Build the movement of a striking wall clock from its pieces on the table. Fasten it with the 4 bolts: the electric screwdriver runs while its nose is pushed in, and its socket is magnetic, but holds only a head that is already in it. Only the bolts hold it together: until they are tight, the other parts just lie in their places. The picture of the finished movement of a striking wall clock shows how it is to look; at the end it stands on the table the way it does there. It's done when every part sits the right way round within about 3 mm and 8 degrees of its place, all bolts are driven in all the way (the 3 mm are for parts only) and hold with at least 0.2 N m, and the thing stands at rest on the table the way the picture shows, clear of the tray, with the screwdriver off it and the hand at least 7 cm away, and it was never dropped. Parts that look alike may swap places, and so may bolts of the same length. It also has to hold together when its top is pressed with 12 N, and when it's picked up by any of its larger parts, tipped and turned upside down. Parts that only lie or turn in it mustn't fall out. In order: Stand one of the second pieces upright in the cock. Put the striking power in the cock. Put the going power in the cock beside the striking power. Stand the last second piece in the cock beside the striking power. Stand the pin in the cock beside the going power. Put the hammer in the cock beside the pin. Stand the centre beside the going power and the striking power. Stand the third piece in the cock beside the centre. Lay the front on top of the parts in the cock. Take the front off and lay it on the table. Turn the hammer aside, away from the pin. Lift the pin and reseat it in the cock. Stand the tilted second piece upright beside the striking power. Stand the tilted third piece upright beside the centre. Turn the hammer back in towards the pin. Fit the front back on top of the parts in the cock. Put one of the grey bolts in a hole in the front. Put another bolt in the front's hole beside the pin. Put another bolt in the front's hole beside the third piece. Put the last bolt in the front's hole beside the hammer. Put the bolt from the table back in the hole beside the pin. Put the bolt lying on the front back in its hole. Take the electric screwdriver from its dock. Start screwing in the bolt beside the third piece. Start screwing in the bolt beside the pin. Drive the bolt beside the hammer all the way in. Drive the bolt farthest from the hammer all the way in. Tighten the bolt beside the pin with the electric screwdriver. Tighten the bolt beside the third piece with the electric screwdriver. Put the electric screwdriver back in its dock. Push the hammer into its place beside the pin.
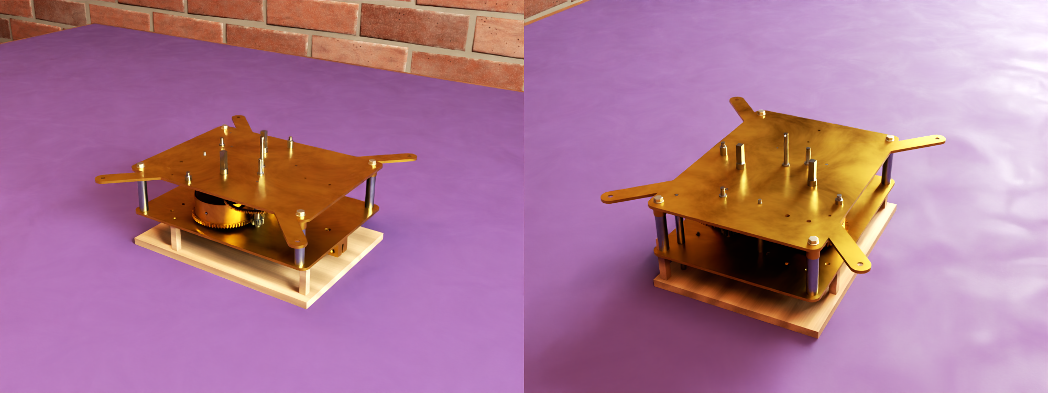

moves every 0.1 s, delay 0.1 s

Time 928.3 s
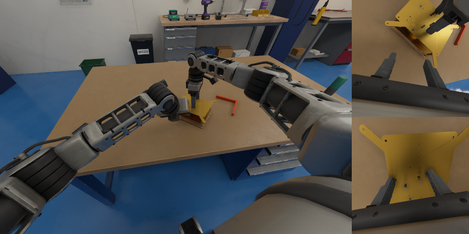C545 R526608383508600494467497406071e560546325 L506597350529581551596472492060e437562272 E475545

hold
hold
R501498499
R501499499
R500499499501500500500
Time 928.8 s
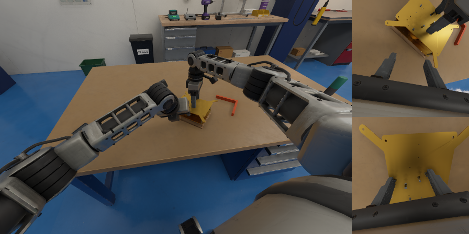C545 R526607383508599493467496406071e559546325 L506597350529581551596471492060e437562272 E475545

R500500499
R500500499501500500500
R499500499501500500500
R500500499
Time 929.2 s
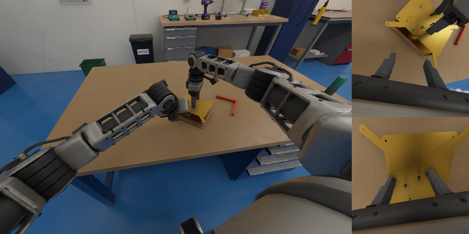C545 R526608382508600495467498406071e561546325 L506597350529581551595471492060e437562272 E475545

hold
R500500500500500500500
hold
hold
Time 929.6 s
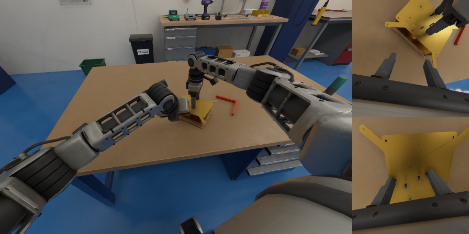C545 R526608382507600496467499406071e562546325 L506597350529581551596472492060e437562272 E475545

hold
hold
hold
hold
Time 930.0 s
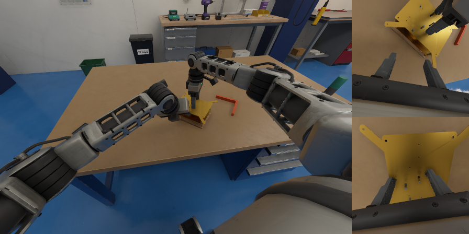C545 R526608382507600496467499406071e562546325 L506597350529581551596472492060e437562273 E475545

hold
hold
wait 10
R500499499
R500498500498500499500
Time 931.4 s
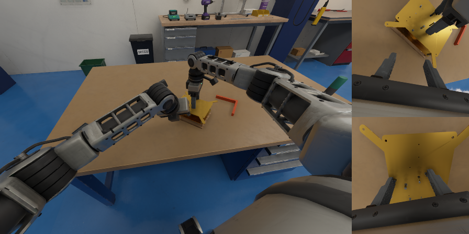C545 R526608382507600496467499406071e562546325 L506597350529581551596472492060e437562273 E475545

R501497500497500499500
R500497500
R500497500499500500500
R500497500499500500500
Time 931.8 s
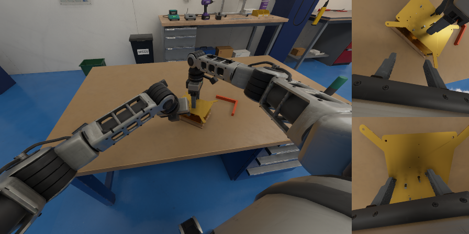C545 R526608382508599494467497406071e560546325 L506597350529581551596472492060e438562272 E475545

hold
R500499501
hold
R499500500501500500500
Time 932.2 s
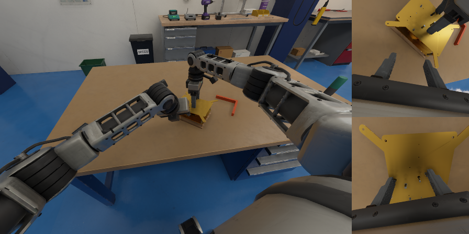C545 R526607383508599493467496406071e559546325 L506597350529581551596472492060e437562273 E475545

R499500499
R500500499501500500500
R501500499
R501500499501500500500
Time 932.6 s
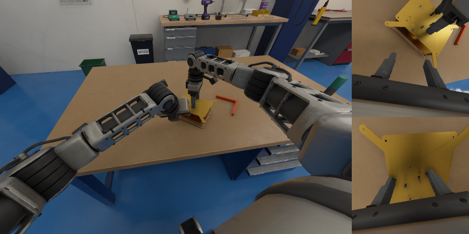C545 R526608383508600495467498406071e560546325 L506597350529581551595471492060e437562272 E475545

hold
hold
hold
hold
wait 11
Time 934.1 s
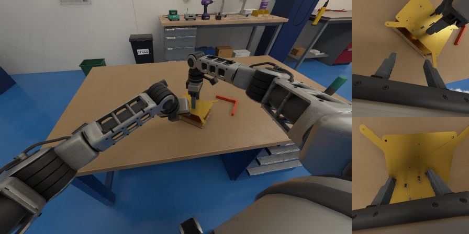C545 R526608383508600496467499406071e561546325 L506597350529581551595471492060e437562272 E475545

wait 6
R500499500499500500500
R500498500498500500500
R499497500498500500500
R499497500498500500500
R499497500498500500500
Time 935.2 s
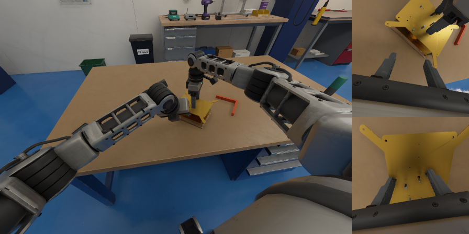C545 R526608383508600494467497406071e560546325 L506597350529581551596472492060e437562272 E475545

hold
hold
hold
R499499501
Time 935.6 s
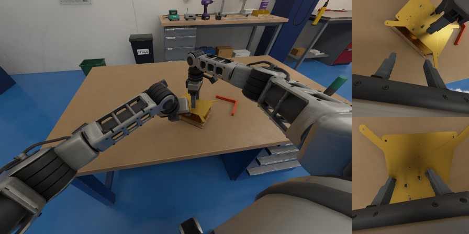C545 R526607383508599493467496406071e559546325 L506597350529581551596472492060e437562272 E475545

R500500501501500500500
R500500500
R500500499501500500500
R500500499501500500500
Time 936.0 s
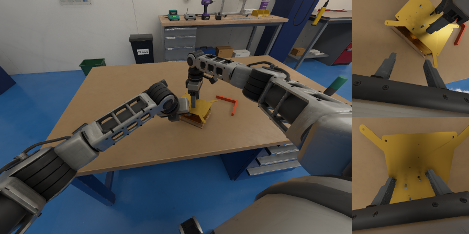C545 R525608383508599494467497406071e559546325 L506597350529581551596472492060e437562273 E475545

R500500499501500500500
hold
R500499500500500500500
hold
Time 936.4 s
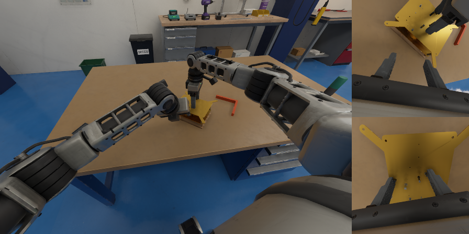C545 R525608383508600496467499406071e560546325 L506597350529581551595472492060e437562273 E475545

hold
hold
hold
hold
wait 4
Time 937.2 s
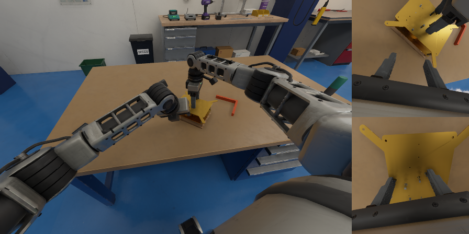C545 R526608383508600496467499406071e560546325 L506597350529581551596472492060e437562272 E475545

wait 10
R500499500499500500500
R501499500498500500500
R501498499498500500500
R500498499498500500500
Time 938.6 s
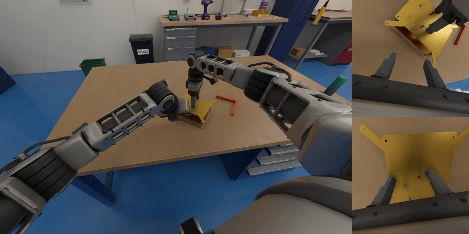C545 R526608383508600495467498406071e560546325 L506597350529581551596472492060e437562273 E475545

R500498500
hold
R500498499
R499498498
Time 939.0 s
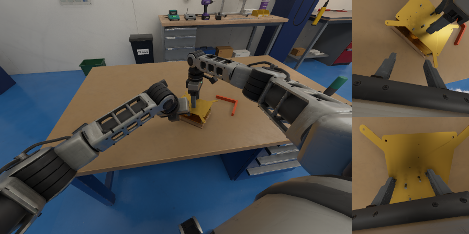C545 R526608383508599493467496406071e559546325 L506597350529581551596472492060e437562272 E475545

hold
R500500499500500500500
R500500500501500500500
R500500500
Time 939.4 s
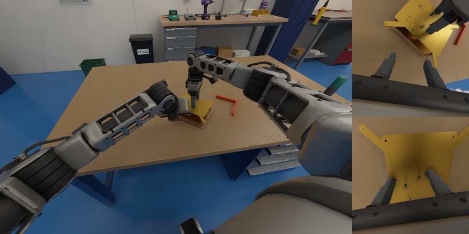C545 R525608382508599494467497406071e559546325 L506597350529581551595471492060e437562272 E475545

R500500500501500500500
hold
R500501499
hold
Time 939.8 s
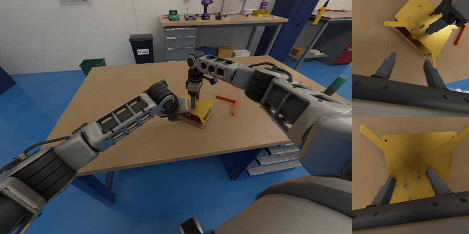C545 R525608383508600496467499406071e561546325 L506597350529581551595472492060e437562273 E475545

R500500500
hold
hold
hold
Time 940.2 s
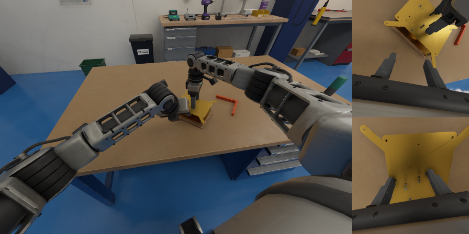C545 R525608383508600496467499406071e560547325 L506597350529581551596472492060e437562273 E475545

hold
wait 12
R500498499
R500497498500500499500
R500497499
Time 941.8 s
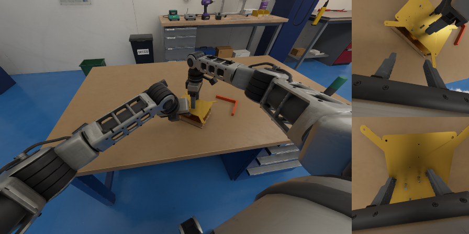C545 R525608383508600496467499406071e561547325 L506597350529581551596472492060e437562272 E475545

hold
R500497500499500500500
R499498500498500500500
R499498500
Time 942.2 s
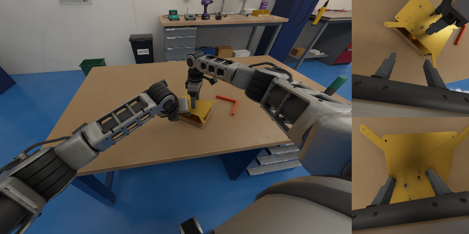C545 R525608382509599495466499406071e560546325 L506597350529581551596472492060e437562272 E475545

R499498500499500499500
R500499500498500499500
hold
hold
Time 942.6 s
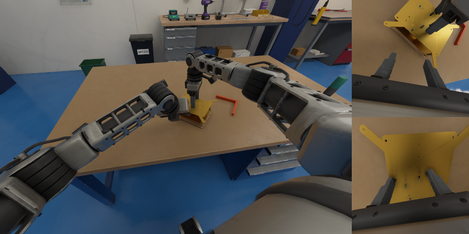C545 R525607382510599493466497406071e558546326 L506597350529581551596472492060e437562272 E475545

hold
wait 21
R500498500
R501498500499500500500
hold
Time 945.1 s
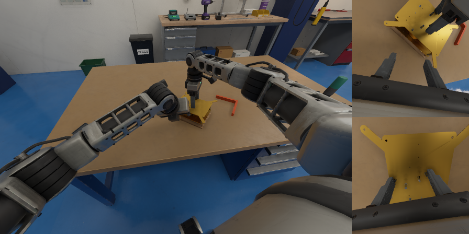C545 R525608383510599493466497406071e558546326 L506597350529581551596472492060e437562272 E475545

R501498500
R501499500500500500500
R500499500501500500500
R500500500
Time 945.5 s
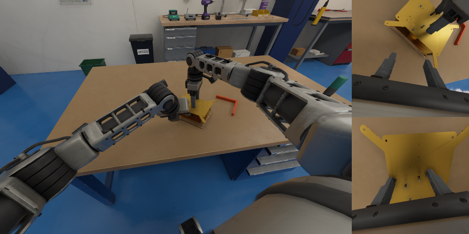C545 R526607383510599493467496406071e558546326 L506597350529581551596472492060e437562272 E475545

R500501500501500500500
R500501499501500500500
R500500499501500500500
hold
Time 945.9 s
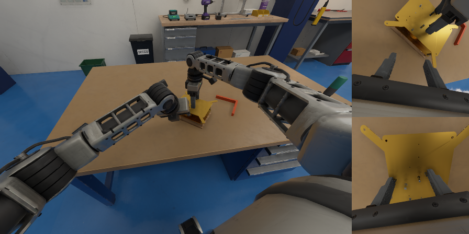C545 R525608383510599495466498406071e559546325 L506597350529581551595471492060e437562273 E475545

hold
hold
hold
hold
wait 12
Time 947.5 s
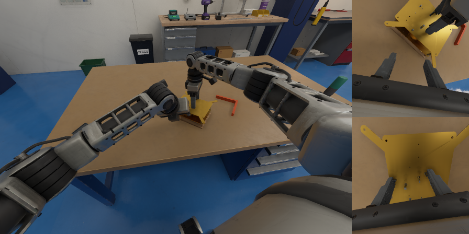C545 R525608383510599496466499406071e560547325 L506597350529581551596472492060e437562273 E475545

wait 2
R500499500498500499500
R500498500497500499500
R499497499
R499498500498500500500
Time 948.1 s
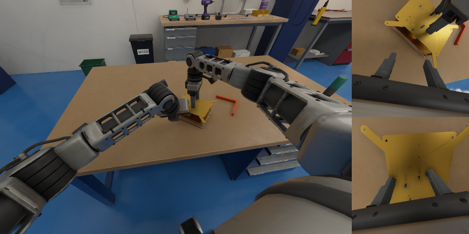C545 R526608383510599494466497406071e558546326 L506597350529581551596472492060e437562273 E475545

R500498500
hold
hold
hold
R500499500500500500500
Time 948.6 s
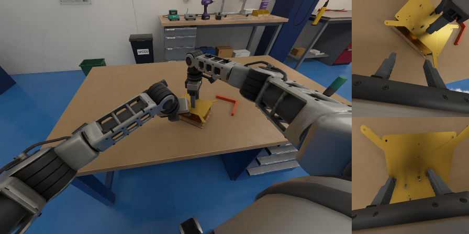C545 R525607383510599492466496406071e557546326 L506597350529581551596472492060e437562272 E475545

R500500500501500500500
hold
R500501499501500500500
R500501499501500500500
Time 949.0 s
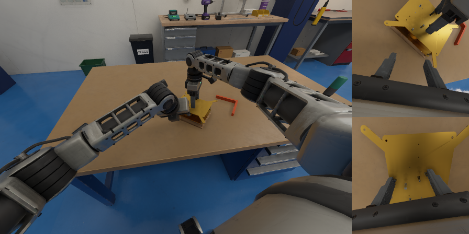C545 R525608383510599494467497406071e558546326 L506597350529581551596472492060e437562272 E475545

hold
R500500500
hold
hold
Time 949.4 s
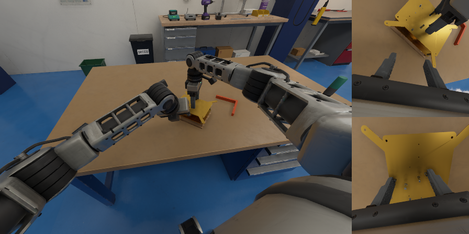C545 R525608383510599495467499406071e559547325 L506597350529581551595472492060e437562273 E475545

hold
hold
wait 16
R500498500498500499500
R500497500497500498500
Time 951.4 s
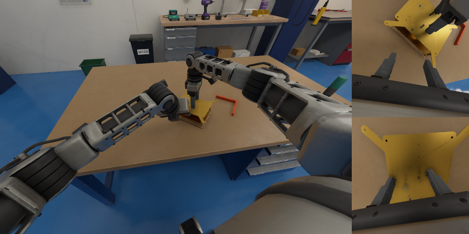C545 R525608383510599495467499406071e559546325 L506597350529581551596472492060e437562273 E475545

R500497499
R500497499499500500500
R500498500499500500500
R500498500
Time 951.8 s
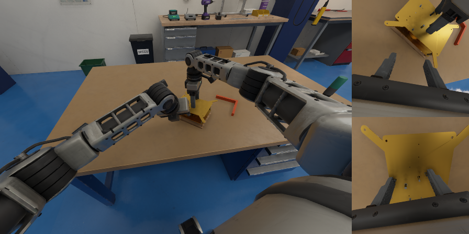C545 R525607383512599492466496406071e556546326 L506597350529581551596472492060e437562272 E475545

hold
R500499499
R500500499
R500500499501500500500
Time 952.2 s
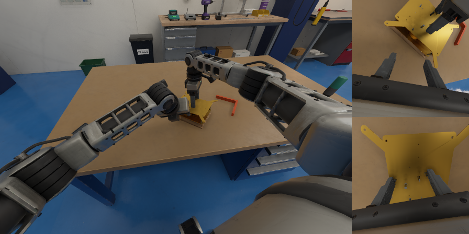C545 R525607383512599492466496406071e556546326 L506597350529581551596472492060e437562272 E475545

R500500500
R500500500501500500500
hold
R500501499
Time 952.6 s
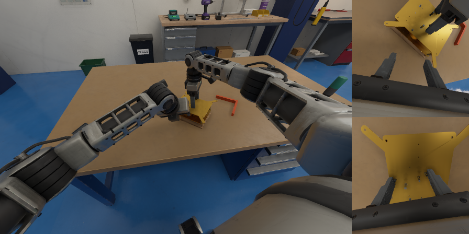C545 R525608383512599494466499406071e557546326 L506597350529581551595471492060e438562272 E475545

R500501499500500500500
Re502497500
R500500500
hold
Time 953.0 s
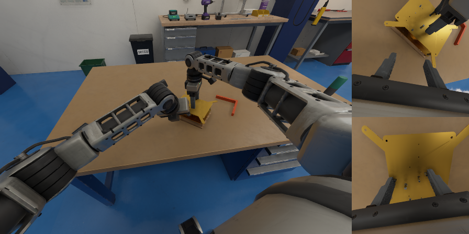C545 R525608383512599495466499406071e558546326 L506597350529581551596472492060e437562273 E475545

hold
hold
hold
hold
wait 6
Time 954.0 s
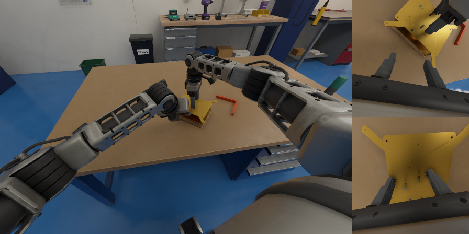C545 R525608383512599495466499406071e558545326 L506597350529581551595472492060e437562273 E475545

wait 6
R500499499498500499500
R500498499497500499500
R500498500497500499500
R501497501
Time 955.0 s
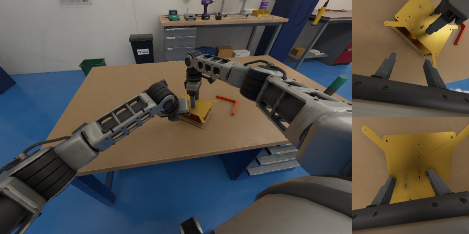C545 R525608382512599492466497406071e557545326 L506597350529581551596472492060e437562273 E475545

hold
hold
hold
hold
R500499500
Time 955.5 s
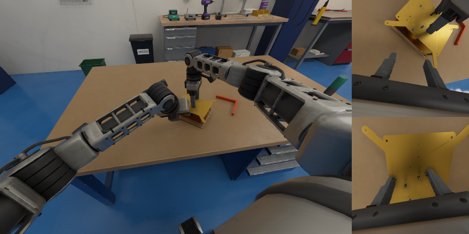C545 R526607383513599491466496406071e555545326 L506597350529581551596472492060e437562272 E475545

R500500499501500500500
hold
R500500499501500500500
R500501500
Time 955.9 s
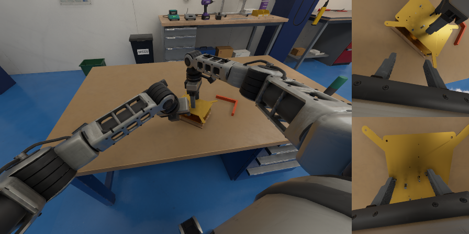C545 R526607383513599493466498406071e556545326 L506597350529581551596472492060e437562273 E475545

R501501499501500500500
hold
hold
hold
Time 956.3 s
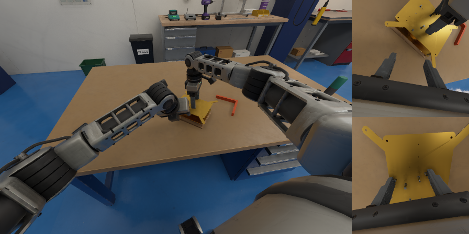C545 R526608383513599495466499406071e558546326 L506597350529581551595471492060e437562273 E475545

hold
hold
hold
hold
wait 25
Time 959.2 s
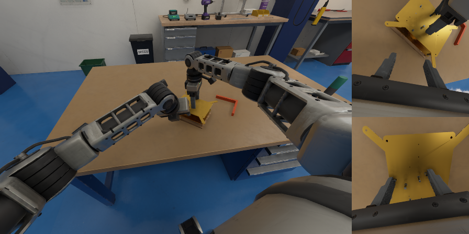C545 R526608383513599495466499406071e558546326 L506597350529581551595472492060e437562273 E475545

hold
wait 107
R500499500499500499500
R500498500497500498500
R500497500497500498500
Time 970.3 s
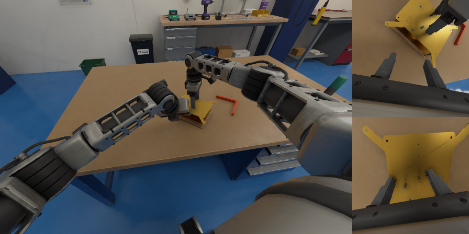C545 R526608383513599494466499406071e558545326 L506597350529581551596472492060e437562273 E475545

R501497500497500499500
hold
hold
hold
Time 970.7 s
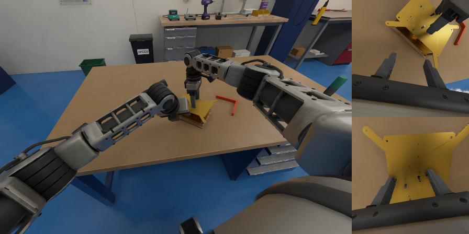C545 R526607383515598491466496406071e554545326 L506597350529581551596472492060e437562273 E475545

hold
hold
hold
hold
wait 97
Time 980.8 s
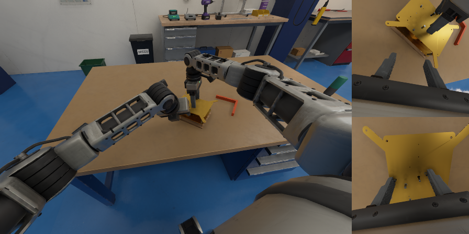C545 R526607383515598491466496406071e554545326 L506597350529581551596472492060e437562273 E475545

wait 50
L498500503502500500500
L494501510507499501500
L491502515511498502500
L491502517512498502500
